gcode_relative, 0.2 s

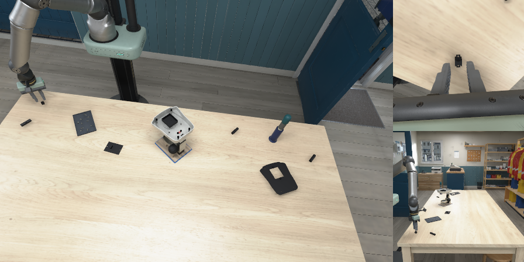R 437 -268 804, 2 -3 -100, 58 -81 4, 26. Base. Camera 1219 567 1788, -57 3 -82, -8 99 9

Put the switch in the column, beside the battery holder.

G91 G1 X-0.5 Y-0.4 Z0.5 A1.1 B0.7 C-3.6 S25.5
